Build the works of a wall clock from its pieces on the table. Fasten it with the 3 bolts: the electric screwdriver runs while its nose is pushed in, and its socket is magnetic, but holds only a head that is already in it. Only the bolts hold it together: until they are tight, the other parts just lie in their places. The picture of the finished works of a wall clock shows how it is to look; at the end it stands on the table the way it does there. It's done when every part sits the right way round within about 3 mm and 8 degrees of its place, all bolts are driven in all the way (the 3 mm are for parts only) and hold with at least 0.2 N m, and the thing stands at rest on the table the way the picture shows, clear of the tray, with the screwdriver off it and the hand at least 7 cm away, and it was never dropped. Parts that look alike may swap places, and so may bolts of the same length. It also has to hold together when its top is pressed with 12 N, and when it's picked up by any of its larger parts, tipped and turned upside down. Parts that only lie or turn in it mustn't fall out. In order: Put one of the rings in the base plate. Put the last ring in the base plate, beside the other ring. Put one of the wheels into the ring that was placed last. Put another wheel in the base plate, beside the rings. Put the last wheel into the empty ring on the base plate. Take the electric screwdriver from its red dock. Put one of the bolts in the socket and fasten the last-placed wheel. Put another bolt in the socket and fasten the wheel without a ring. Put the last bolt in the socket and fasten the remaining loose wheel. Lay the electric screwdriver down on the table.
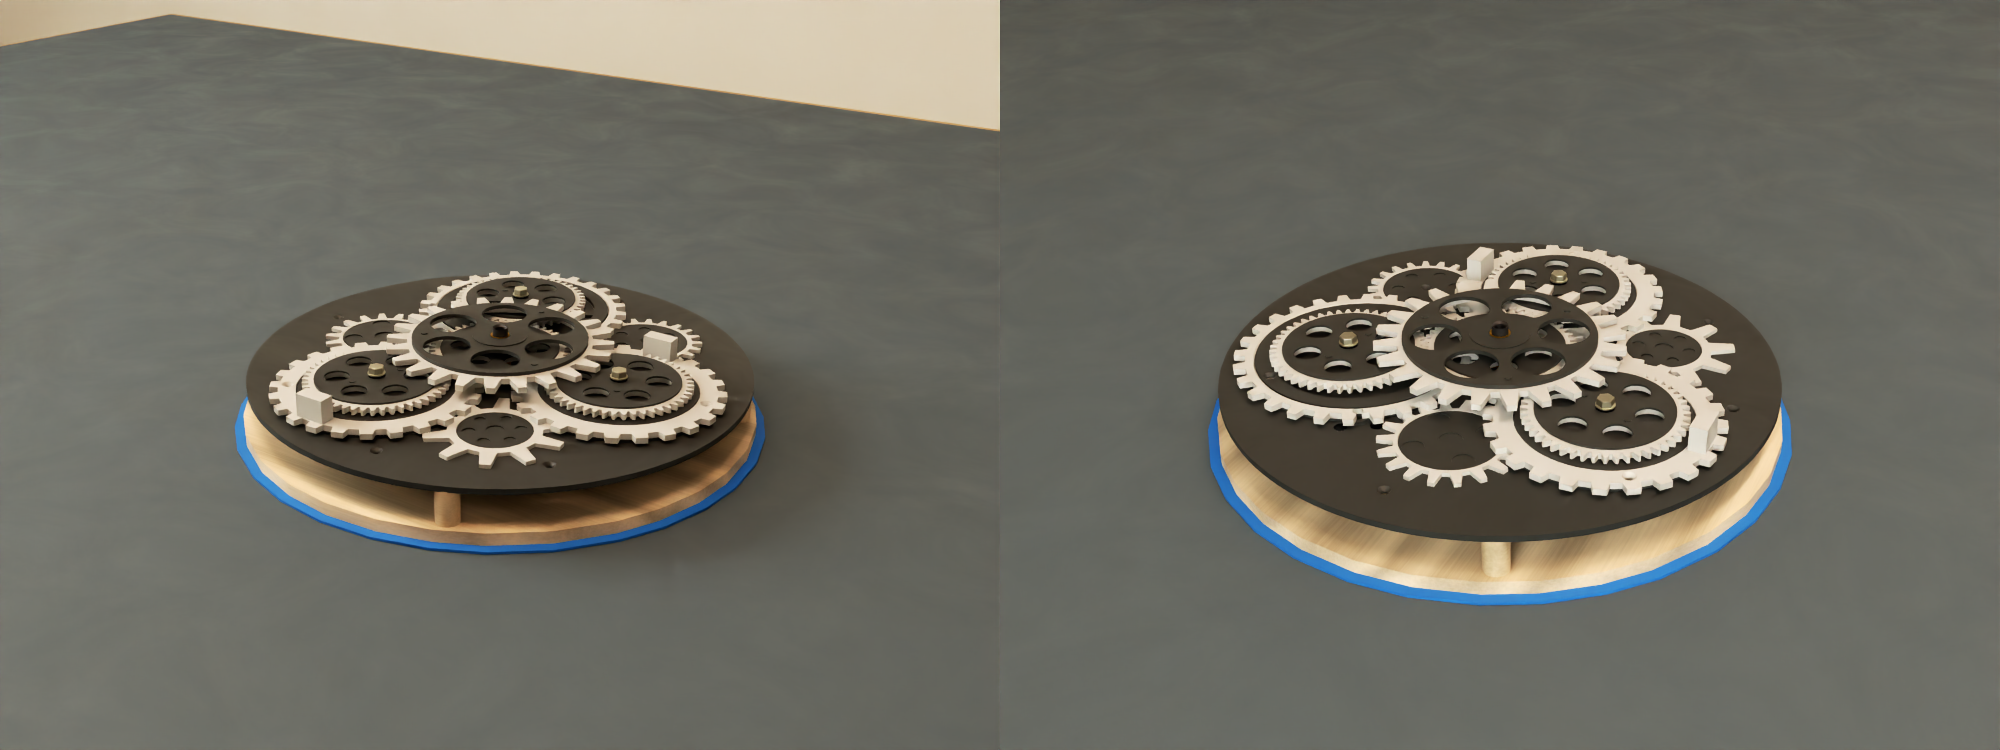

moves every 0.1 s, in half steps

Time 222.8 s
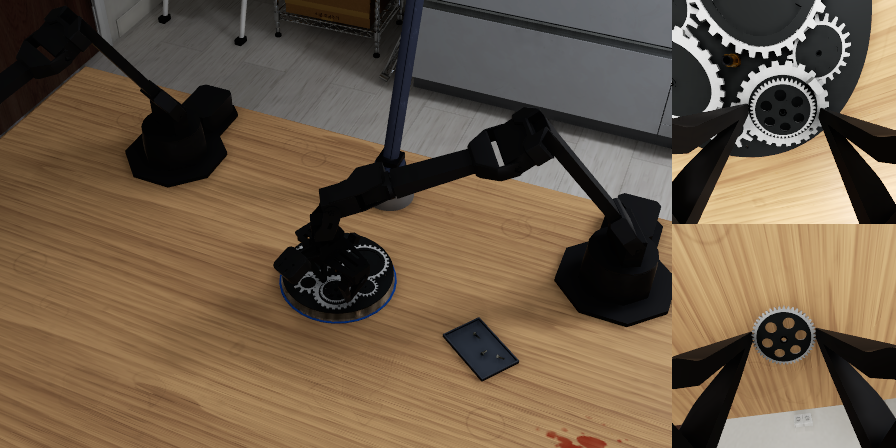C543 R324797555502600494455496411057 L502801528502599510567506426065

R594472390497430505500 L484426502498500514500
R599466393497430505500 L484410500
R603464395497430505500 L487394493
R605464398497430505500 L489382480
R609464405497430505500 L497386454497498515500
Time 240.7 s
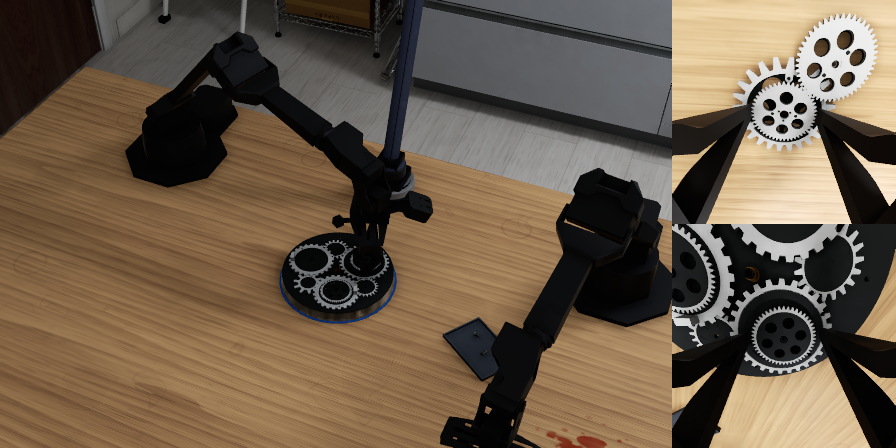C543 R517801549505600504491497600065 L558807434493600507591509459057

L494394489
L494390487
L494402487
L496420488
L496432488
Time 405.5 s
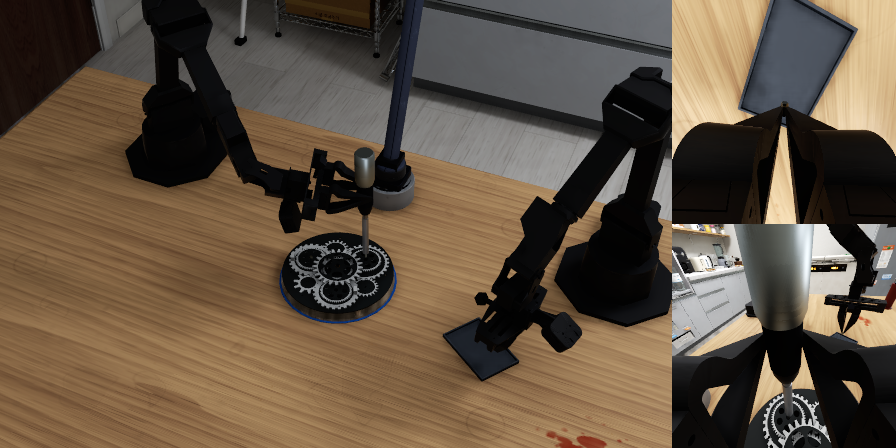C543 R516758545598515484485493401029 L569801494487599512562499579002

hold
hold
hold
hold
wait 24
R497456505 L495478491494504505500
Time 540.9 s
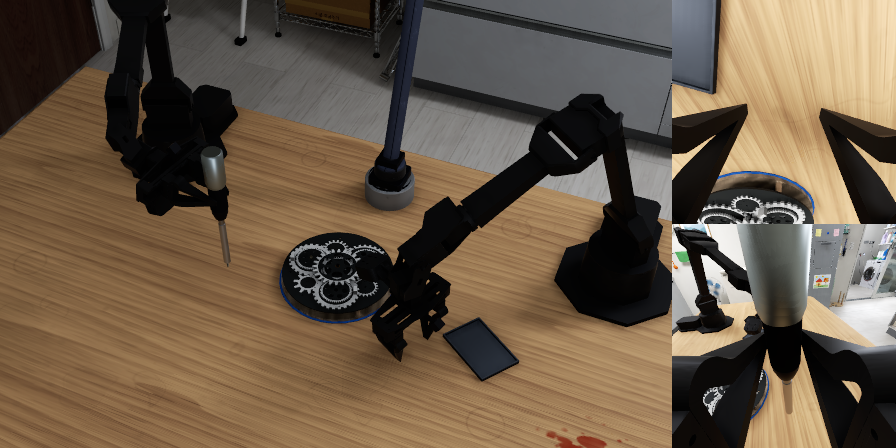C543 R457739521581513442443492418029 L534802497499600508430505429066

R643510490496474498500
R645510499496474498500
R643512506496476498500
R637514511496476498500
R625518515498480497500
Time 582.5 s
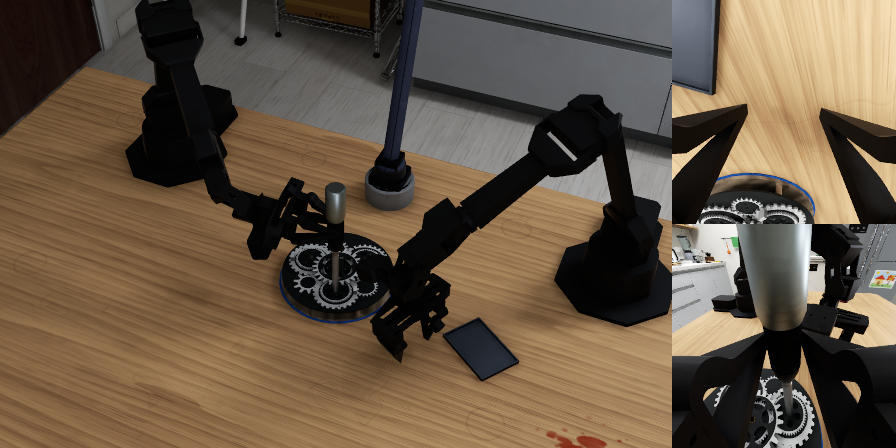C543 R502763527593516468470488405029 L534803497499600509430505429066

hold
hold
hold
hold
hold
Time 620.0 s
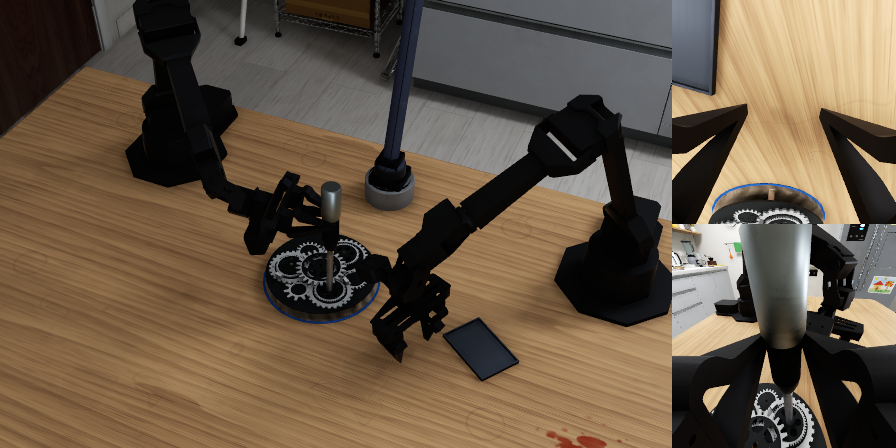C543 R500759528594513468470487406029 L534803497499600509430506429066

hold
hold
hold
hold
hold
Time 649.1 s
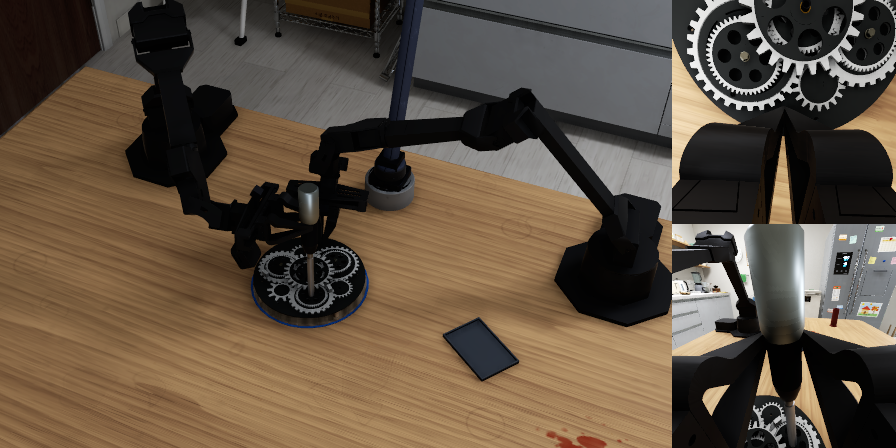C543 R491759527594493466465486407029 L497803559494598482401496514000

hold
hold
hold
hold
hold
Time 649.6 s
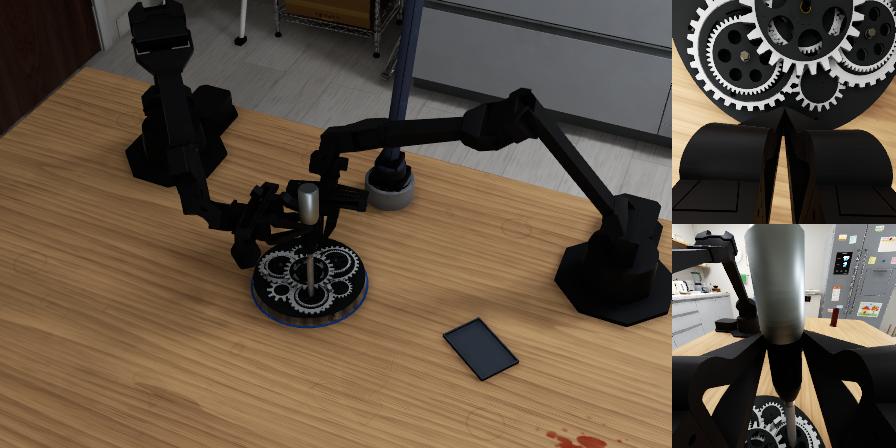C543 R491759527594493466465486407029 L497803559494598482401496514000

hold
hold
hold
hold
hold
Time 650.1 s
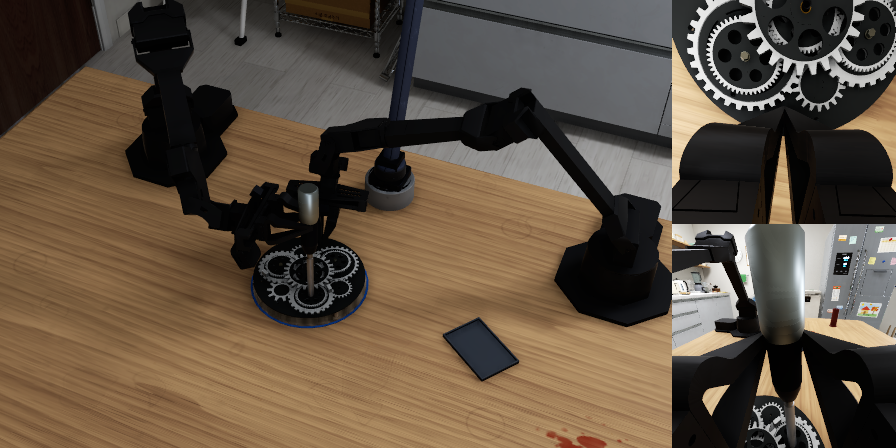C543 R491759526594493465465486408029 L497803559494598482401496514000

hold
hold
hold
hold
hold
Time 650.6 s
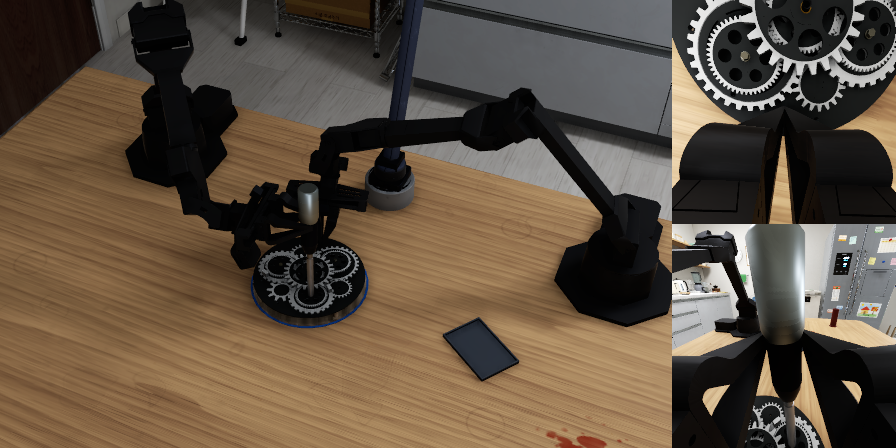C543 R491759526594493465465485408029 L497803559494598482401496514000

hold
hold
R512492511
R518488506
R522484503509494498500
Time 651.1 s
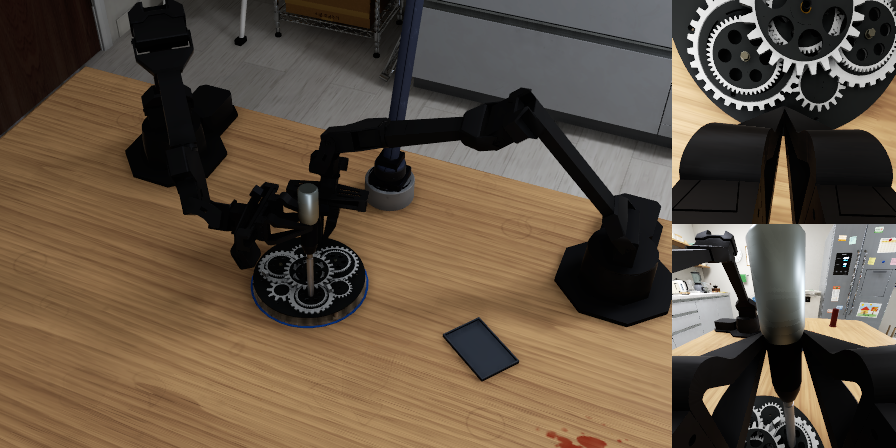C543 R491759526594493465465485408029 L497803559494598482401496514000

R529482498508494501500
R533482497510494503500
R536480494510494503500
R537478496508494504500
R536478497
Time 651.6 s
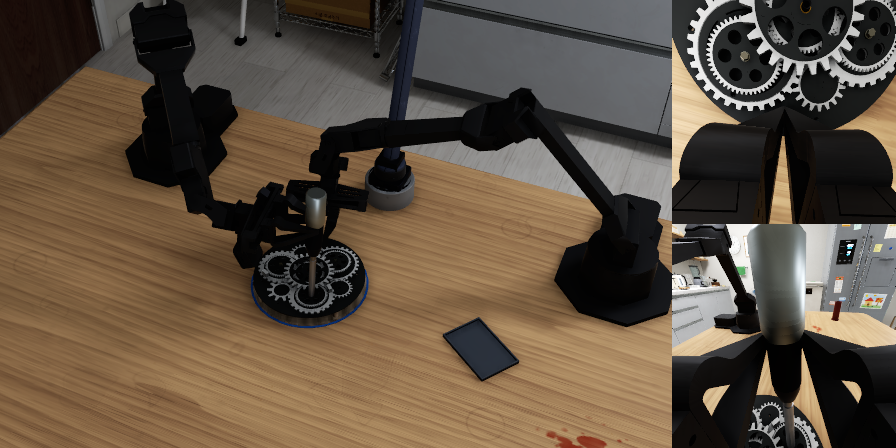C543 R493759524594500466467488406029 L497803559494598482401496514000

R532478498504496499500
hold
L516524526504502492500
L509500524506502498500
L502476522505500503500
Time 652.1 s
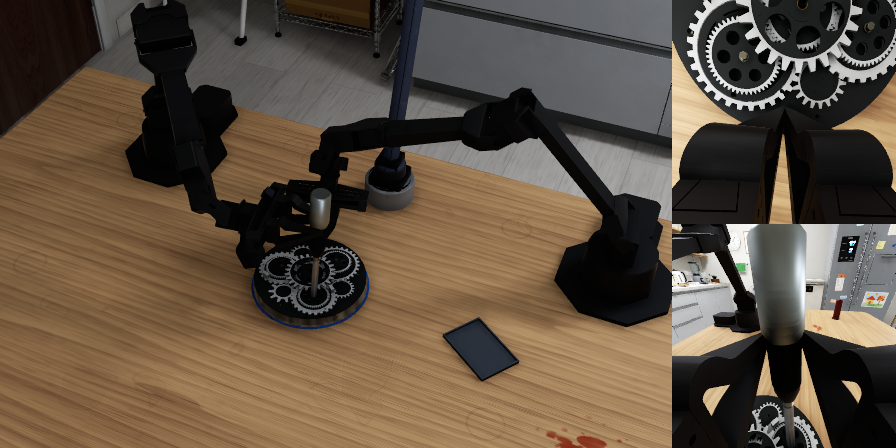C543 R495759524594501467467487406029 L497803559494598482401496514000

L497462515505502506500
R517480505 L492450512503502510500
L489436509
L487422506503502513500
L488406504
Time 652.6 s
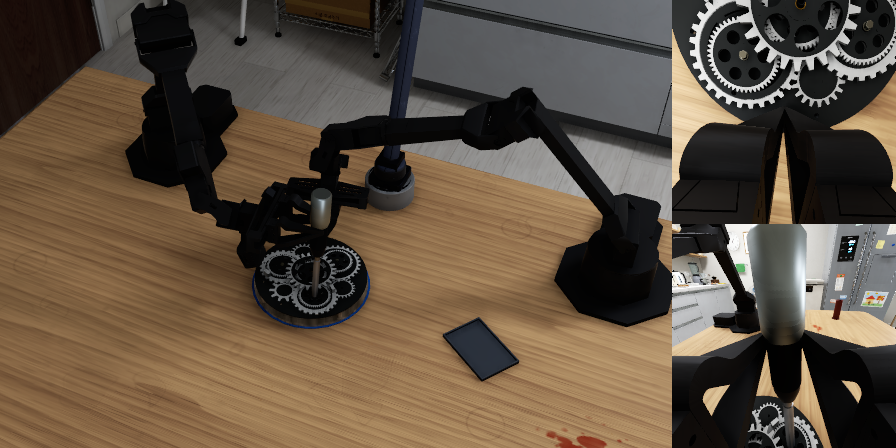C543 R495758523594501467467488406029 L498802559494598482401497515000

L494396499501502514500
L512400486497504518500
R512482506500498497500 L530412471493508521500
L554430459489512524500
L570442449487514526500
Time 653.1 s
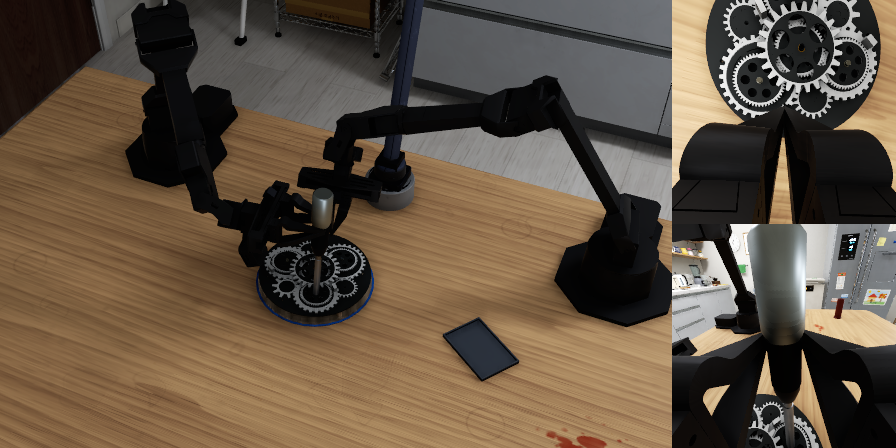C543 R496758524594501467468490406029 L504794555488597478402492519000

L582450445488516527500
L583456444490518526500
L577464446492518525500
L553474445493518523500
L511488440496518521500
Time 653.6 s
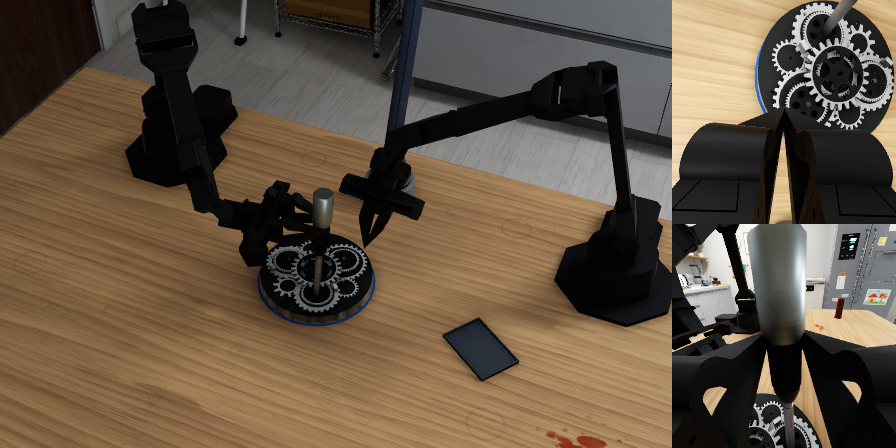C543 R496758524595501467468490406029 L518793544475593474406484531000

R507482502 L473498434499516518500
L451498432501514517500
L452502436500510516500
L468518454
L480522472499502506500
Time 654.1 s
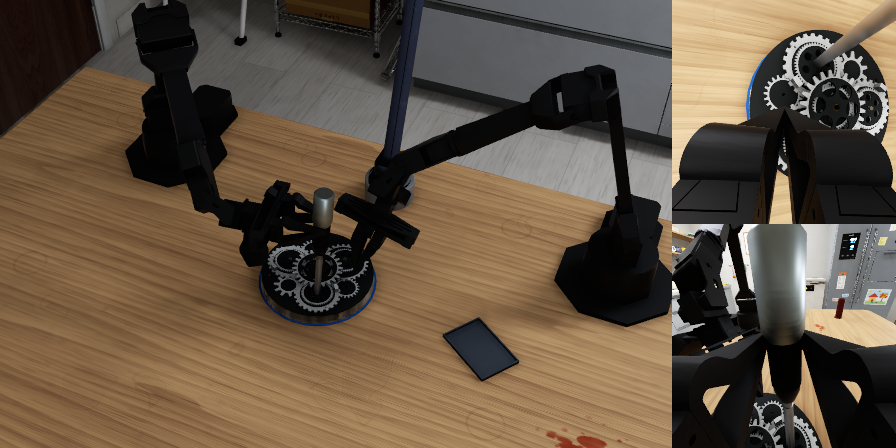C543 R496758524595501468468490406029 L512796533466591476411477539000

L490518487
hold
hold
hold
hold
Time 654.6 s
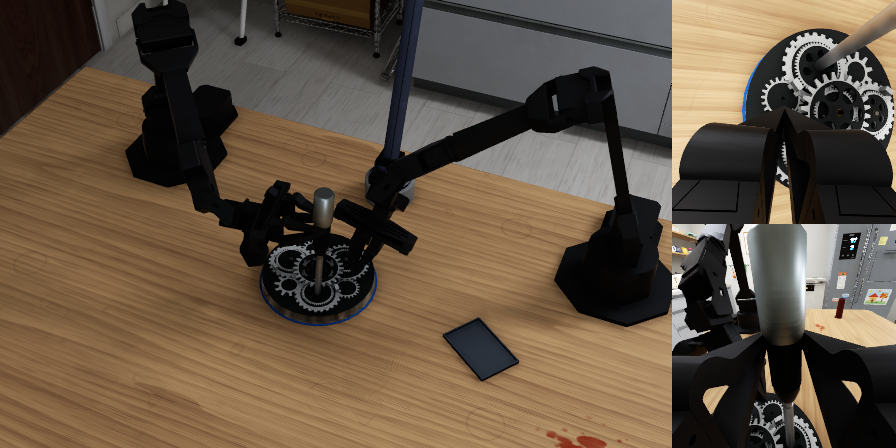C543 R497758524595501468468490406029 L512798532466591476411477539000

hold
hold
hold
hold
hold
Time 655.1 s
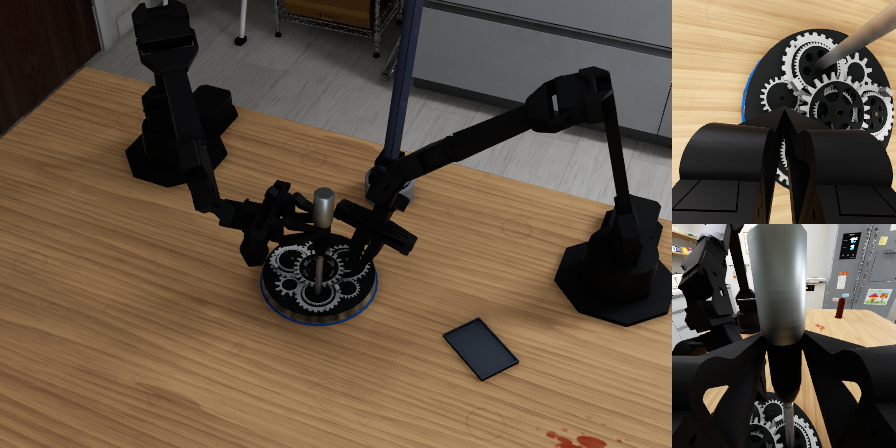C543 R497758524595501468468490406029 L512798532466591476411477539000

hold
hold
hold
hold
hold
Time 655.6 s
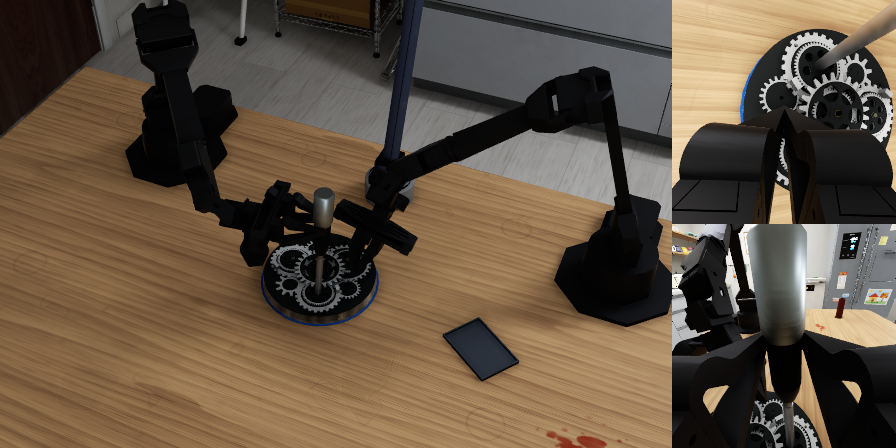C543 R497758524595501468468490406029 L512798532466591476411477539000

hold
hold
hold
hold
hold
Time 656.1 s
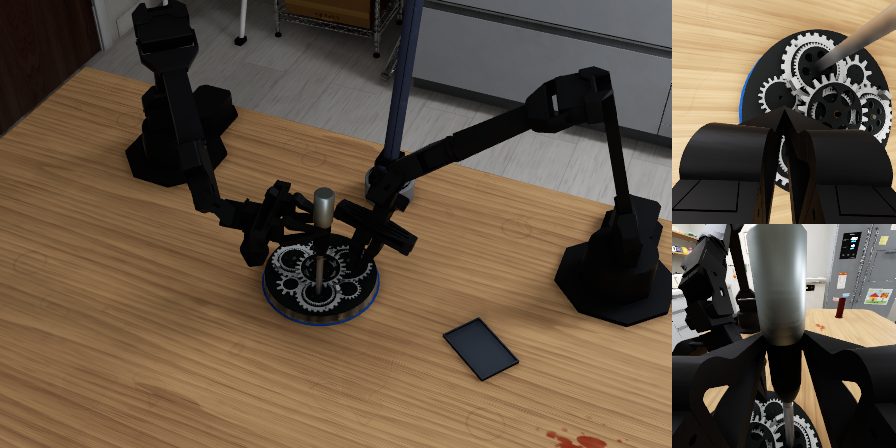C543 R497759524595501468468490406029 L512798532466591476411477539000

hold
hold
hold
hold
hold
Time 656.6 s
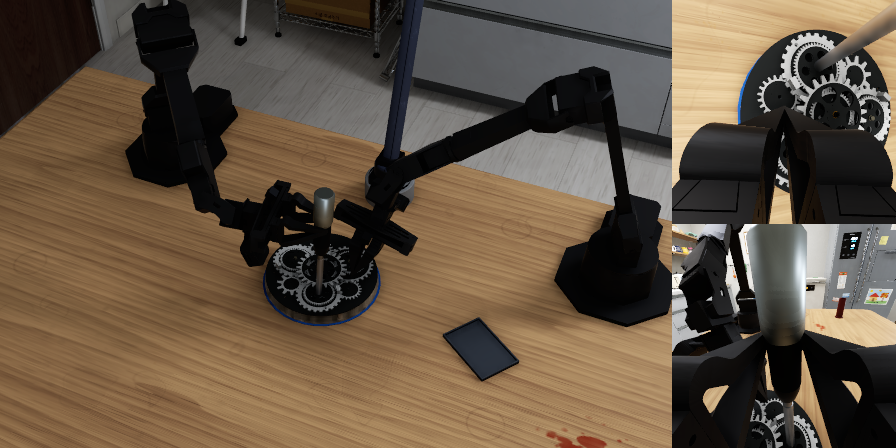C543 R497759524595501468468490406029 L512798532466591476411477539000

hold
hold
hold
hold
hold
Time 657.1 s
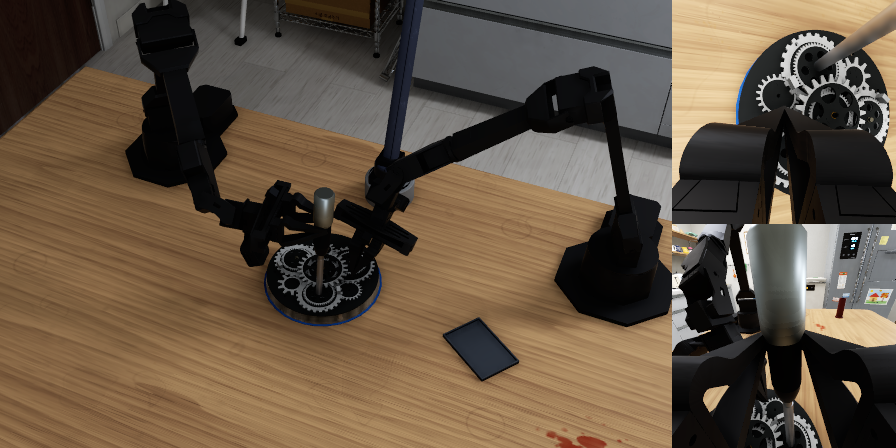C543 R497759524595502468468490406029 L512798532466591476411477539000

hold
hold
hold
hold
hold
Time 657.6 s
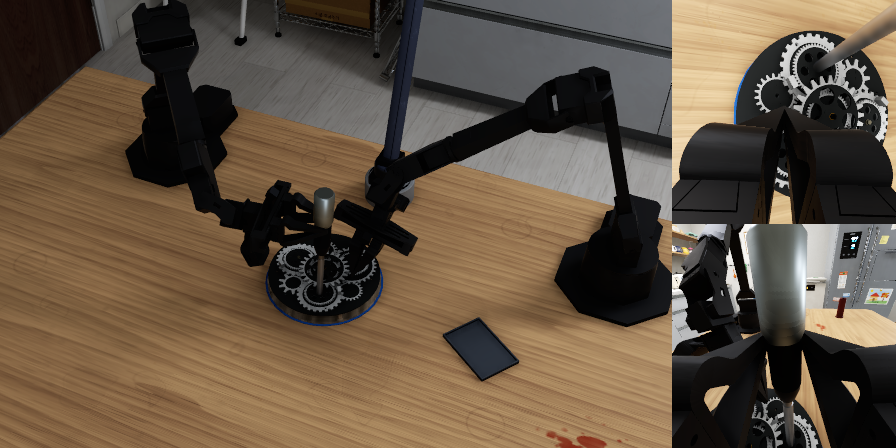C543 R497759524595502468468490406029 L512799532466591476411477539000

hold
hold
hold
hold
hold
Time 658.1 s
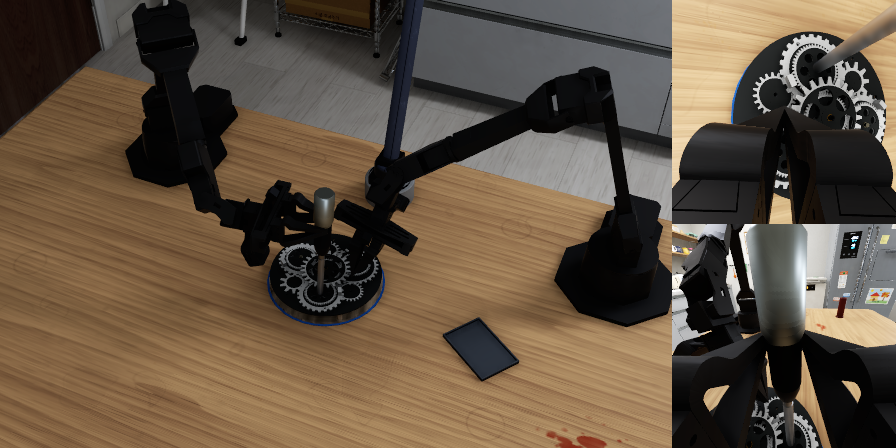C543 R497759524595502468468490406029 L512799532466591476411477539000

hold
hold
hold
hold
hold
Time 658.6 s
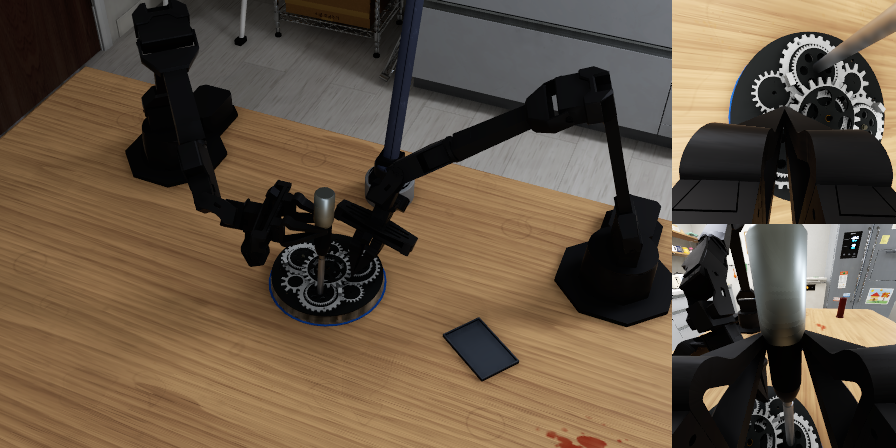C543 R497759525595502468468490406029 L512799532466591476411477539000

hold
hold
hold
hold
hold
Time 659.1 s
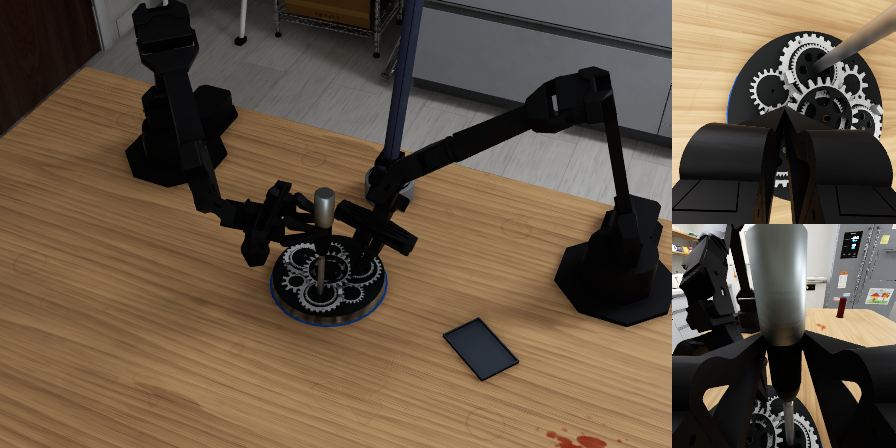C543 R497759525595502468469490406029 L512799532466591476411477539000

hold
hold
hold
hold
hold
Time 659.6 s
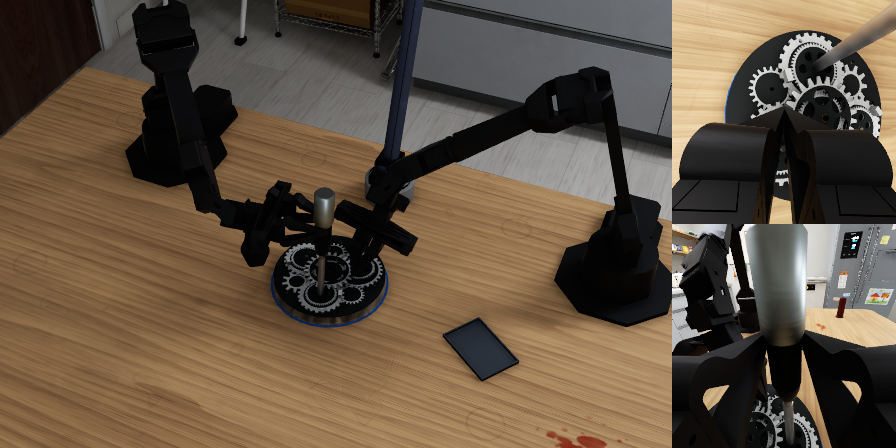C543 R497759524595502468468490406029 L512799532466591476411477539000

hold
hold
hold
hold
hold
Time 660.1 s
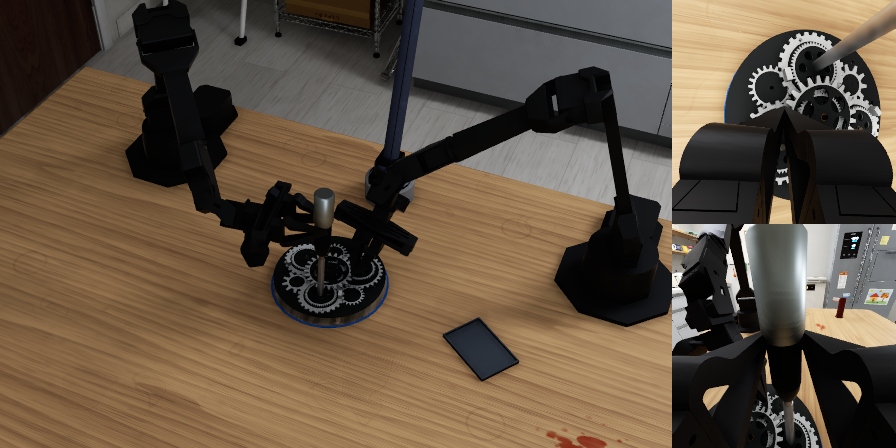C543 R497759524595502468468489406029 L512799532466591476411477539000

hold
hold
hold
hold
hold
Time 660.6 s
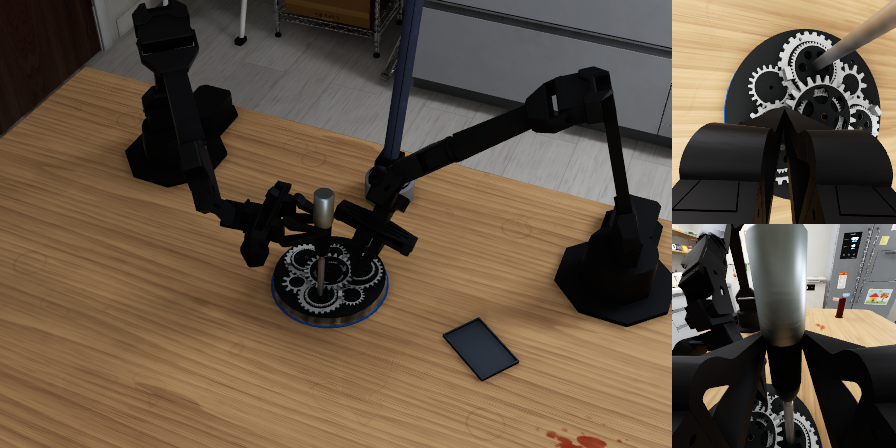C543 R497759524595502468468489406029 L512799532466591476411477539000

hold
hold
hold
hold
hold
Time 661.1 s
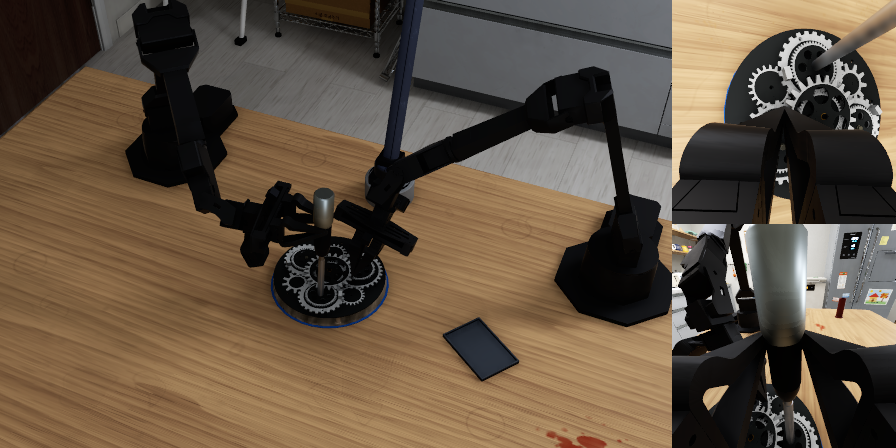C543 R497759524595502468468489406029 L512799532466591476411477539000

hold
hold
hold
hold
hold
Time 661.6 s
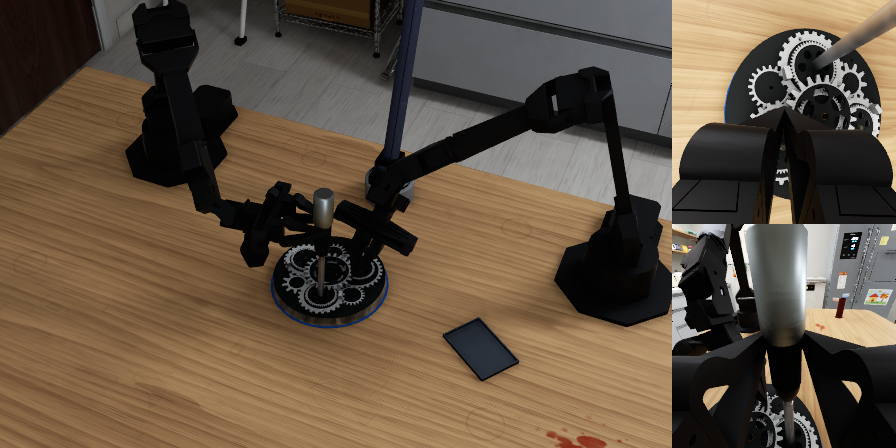C543 R497759524595502468468489406029 L512799532466591476411477539000

hold
hold
hold
hold
hold
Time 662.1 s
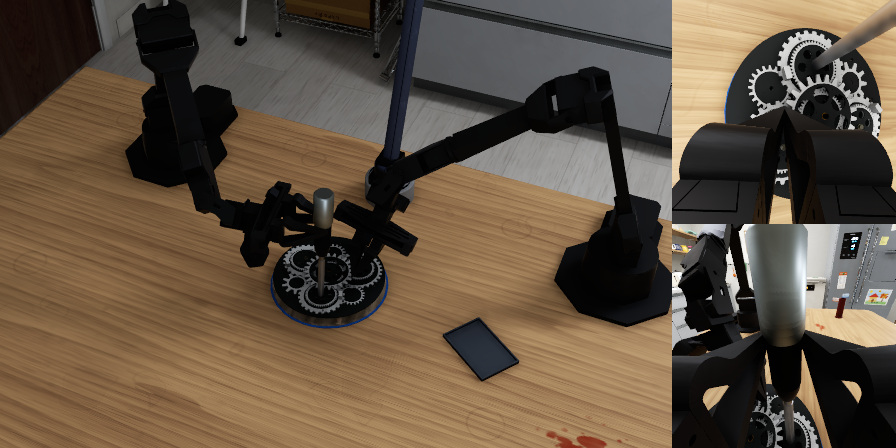C543 R497759524595502468468489406029 L512799532466591476411477539000

hold
hold
hold
hold
hold
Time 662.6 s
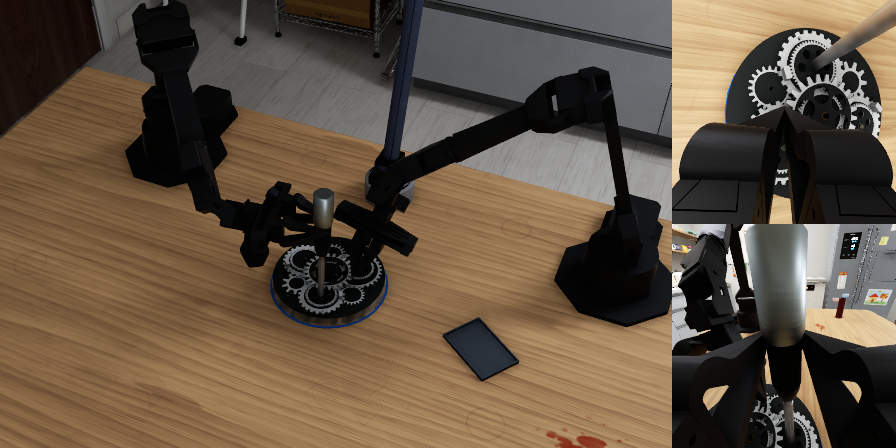C543 R497759524595502468468489406029 L512799532466591476411477539000

hold
hold
hold
hold
hold
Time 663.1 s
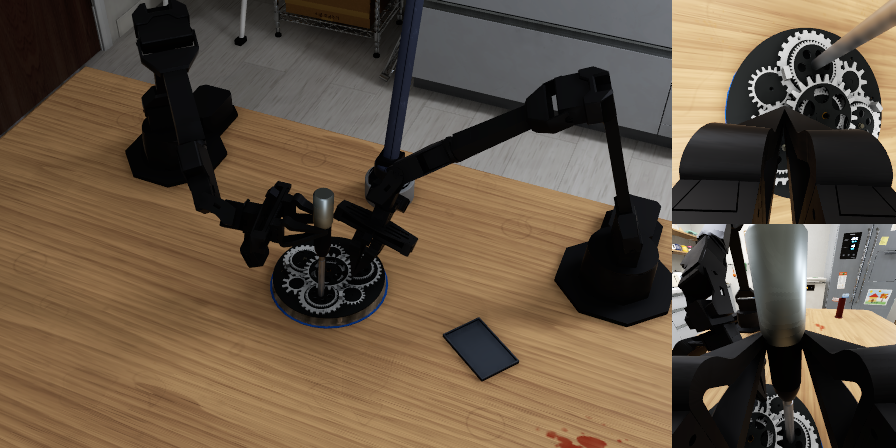C543 R497759524595502468468489406029 L512799532466591476411477539000

hold
hold
hold
hold
hold
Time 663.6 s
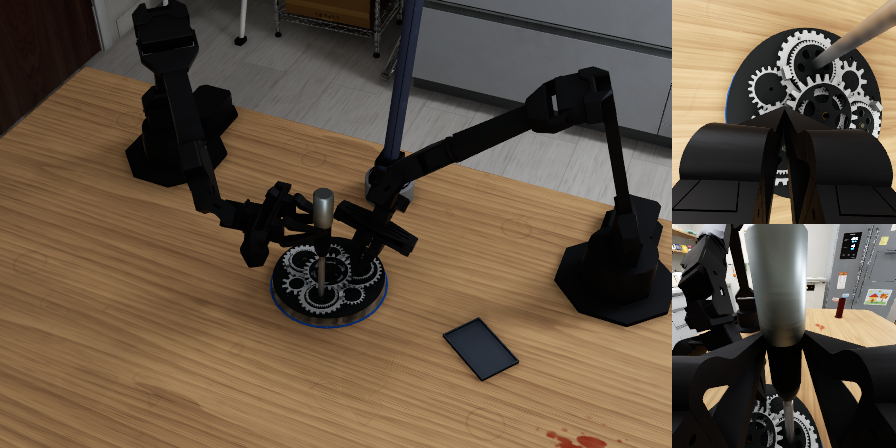C543 R497759524595502468468489406029 L512799532466591476411477539000

hold
hold
hold
hold
hold
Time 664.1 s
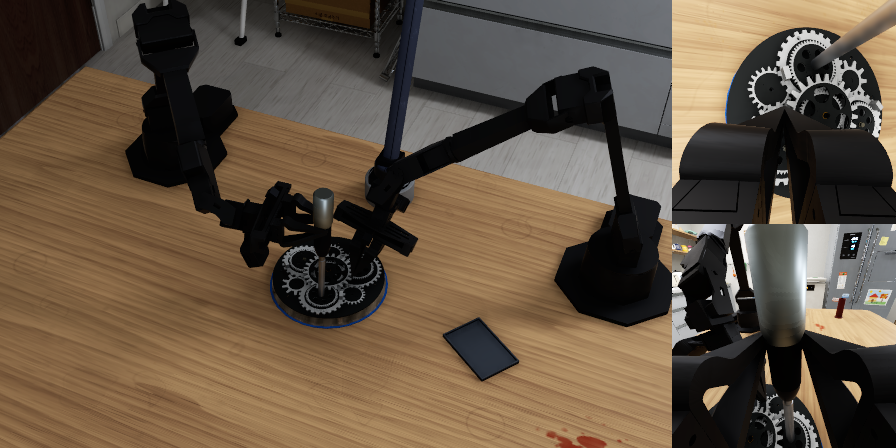C543 R497759524595502468468489406029 L512799532466591476411477539000

hold
hold
hold
hold
hold
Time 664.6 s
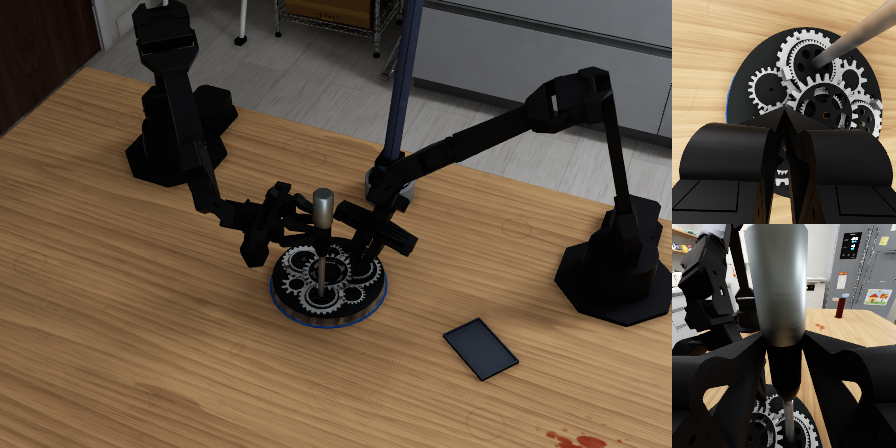C543 R497759524595502468468489406029 L512799532466591476411477539000

hold
hold
hold
hold
hold
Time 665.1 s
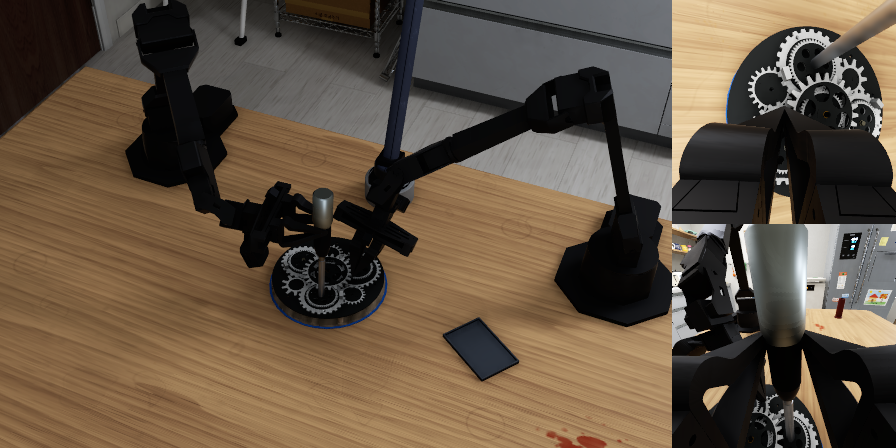C543 R497759524595502468468489406029 L512799532466591476411477539000

hold
hold
R503474498501500494500
R503472495498500494500
hold
